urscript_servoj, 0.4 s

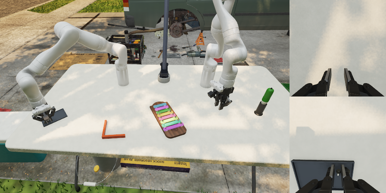R joints -29 57 16 68 -7 57 85, 523 -720 33, -10 -9 -99, 68 -73 0, 15. L joints 23 26 30 120 -20 39 -95, 420 320 111, 0 0 -100, -91 -41 0, 30. Camera 1209 -29 790, -78 -9 -62, -9 100 -3
servoj([-0.5053, 0.9963, 0.2771, 1.1905, -0.1177, 0.9982, 1.4816]) # right
rq_move(211) # right
servoj([0.4088, 0.4455, 0.5153, 2.0927, -0.3492, 0.6841, -1.6500]) # left
rq_move(166) # left

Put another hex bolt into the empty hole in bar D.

servoj([-0.5059, 1.0016, 0.2754, 1.1952, -0.1181, 0.9877, 1.4812]) # right
rq_move(213) # right
